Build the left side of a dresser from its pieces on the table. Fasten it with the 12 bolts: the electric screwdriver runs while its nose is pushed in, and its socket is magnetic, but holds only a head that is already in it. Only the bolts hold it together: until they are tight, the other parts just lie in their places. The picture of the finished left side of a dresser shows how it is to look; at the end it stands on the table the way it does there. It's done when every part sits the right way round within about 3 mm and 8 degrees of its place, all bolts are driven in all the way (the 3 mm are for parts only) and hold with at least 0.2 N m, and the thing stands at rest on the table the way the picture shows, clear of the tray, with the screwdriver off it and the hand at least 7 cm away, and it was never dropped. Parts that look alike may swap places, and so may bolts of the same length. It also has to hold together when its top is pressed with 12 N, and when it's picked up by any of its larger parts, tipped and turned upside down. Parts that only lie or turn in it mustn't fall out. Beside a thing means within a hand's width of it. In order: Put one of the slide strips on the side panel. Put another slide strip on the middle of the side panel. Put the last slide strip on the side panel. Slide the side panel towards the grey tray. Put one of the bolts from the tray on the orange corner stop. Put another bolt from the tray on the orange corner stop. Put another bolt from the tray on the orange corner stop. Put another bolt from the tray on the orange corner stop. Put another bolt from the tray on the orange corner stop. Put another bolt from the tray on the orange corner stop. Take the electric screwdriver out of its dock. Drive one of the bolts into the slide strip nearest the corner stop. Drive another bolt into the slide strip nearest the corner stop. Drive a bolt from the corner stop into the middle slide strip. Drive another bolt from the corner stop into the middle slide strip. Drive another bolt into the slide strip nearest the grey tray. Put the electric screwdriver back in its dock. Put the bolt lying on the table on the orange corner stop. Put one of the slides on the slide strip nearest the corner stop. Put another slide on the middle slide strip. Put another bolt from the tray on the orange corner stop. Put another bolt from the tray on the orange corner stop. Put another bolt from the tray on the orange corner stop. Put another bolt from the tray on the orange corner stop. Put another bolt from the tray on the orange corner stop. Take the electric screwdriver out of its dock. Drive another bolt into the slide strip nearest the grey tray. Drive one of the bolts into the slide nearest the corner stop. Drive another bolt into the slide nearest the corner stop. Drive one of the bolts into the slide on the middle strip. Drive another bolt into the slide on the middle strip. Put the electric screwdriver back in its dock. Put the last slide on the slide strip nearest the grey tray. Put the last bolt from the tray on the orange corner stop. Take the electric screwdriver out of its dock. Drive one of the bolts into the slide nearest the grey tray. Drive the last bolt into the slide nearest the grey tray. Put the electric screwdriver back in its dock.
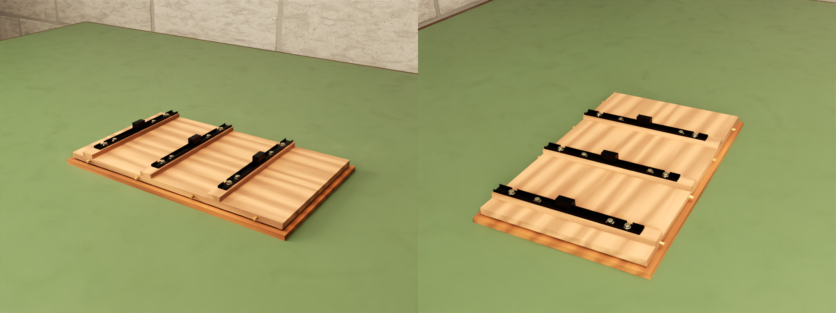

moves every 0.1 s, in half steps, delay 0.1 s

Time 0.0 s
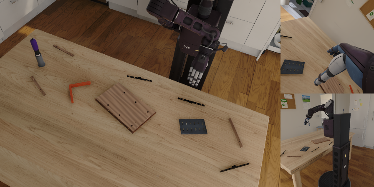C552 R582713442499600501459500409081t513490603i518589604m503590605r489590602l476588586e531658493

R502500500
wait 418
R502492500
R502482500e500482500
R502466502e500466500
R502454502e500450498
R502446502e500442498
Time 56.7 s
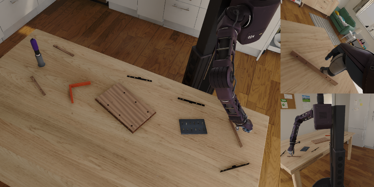C552 R657793422500600498599500515014t513520604i513558606m505536562r492533555l482533550e599694425

R492530501
R496520502
R498510502
hold
R502500502
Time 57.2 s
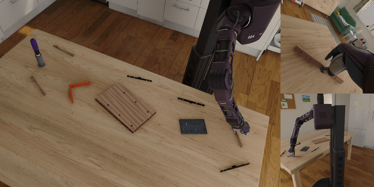C552 R655799422500600499599500515014t513520604i513558606m505536562r492533555l482533550e600699426

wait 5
R504498502
R510498503
R512498503
R512496503
R512496503
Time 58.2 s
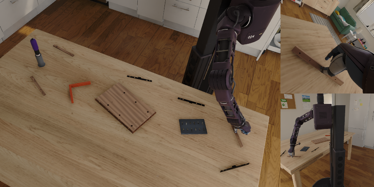C552 R657799422500600499599500515014t513520604i513558606m505536562r492533555l482533550e601699426

R512496505
R510498505
R510498503
R512498503
R512496503
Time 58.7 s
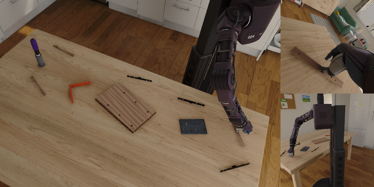C552 R659798423500600499599500515014t513520604i513558606m505536562r492533555l482533550e602699426

R512498503
R512498503
R510500503
hold
R502500502
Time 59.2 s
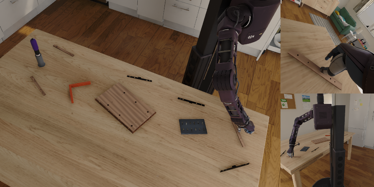C552 R662798423500600499599500515014t513520604i513558606m505536562r492533555l482533550e604699425

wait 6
R496494502
R484486499
R474482496
R470486496
R476492496
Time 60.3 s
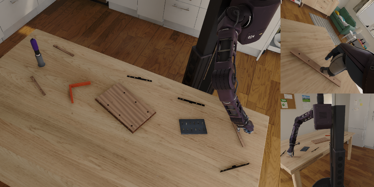C552 R659796423500600499599500515014t513520604i513558606m505536562r492533555l482533550e602697425

hold
hold
R502500502
hold
hold
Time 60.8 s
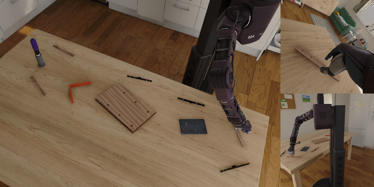C552 R656795422500600499599500515014t513520604i513558606m505536562r492533555l482533550e599696425

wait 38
R502510502
R502522502500498502500
R502528502
R502524502
R502514502
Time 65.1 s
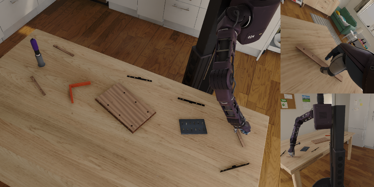C552 R656799422500600499599501516014t513520604i513558606m505536562r492533555l482533550e601699426

hold
hold
R502500502
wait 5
Rt500505500i500494500
hold
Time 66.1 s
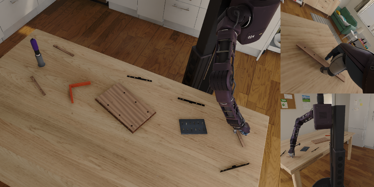C552 R656801422500600499599500516014t513520604i513558606m505536562r492533555l482533550e602700427

Rt500505500i500494499
Rt500504500i500495499
Rt500504500
Rt500501500
Rt501506498i501494498m500500498r500501498l500501498
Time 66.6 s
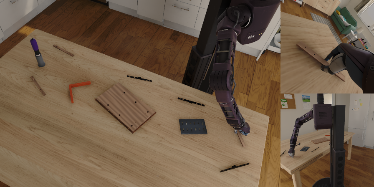C552 R656801422500600499599500516006t513525605i513552605m505536562r492533555l482533550e602700427

Rm500500497r500500497l501500498
Rt501507498i501493498
Rm500500497r500500498l500500498
Rr500500498l500500498
Rm500500497r500500498
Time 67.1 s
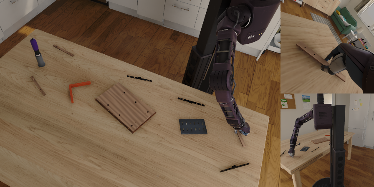C552 R656801422500600499599500516005t513526604i513550605m505537558r492534552l482533547e602700427

Rr500500498l500500498
Rt500507498m500500498r500501498
Rm500501498l500501499
Rl500501499
Rr500501499
Rl500501499
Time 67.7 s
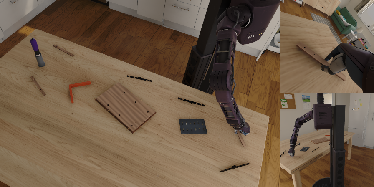C552 R656801422500600499599500516006t512526604i513551605m505538555r492535549l482534545e602700427

hold
hold
hold
hold
hold
hold
hold
hold
hold
hold
hold
hold
hold
hold
hold
hold
hold
Rt501507498
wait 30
R500496502
R500478502
R498458502500504500500
